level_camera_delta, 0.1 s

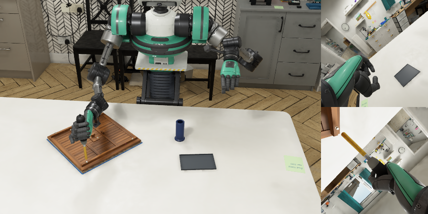R -363 834 1114, -83 1 -56, 55 19 -81, 0, tips 36 65 102, 20 38 69, 6 36 70, -9 30 67, -21 28 66. L 256 743 1280, -5 96 -27, 18 28 94, 5, tips 17 -33 107, 18 -61 108, 6 -43 74, -10 -40 66, -21 -39 59. Base. Camera 1027, 0 53 85, 100 0 0

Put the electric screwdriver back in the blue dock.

R500499500500500499500t498506496i500508487m499507482r498512483l498512481 L500500501500500500501i500500500m500500500r500500499l500500499
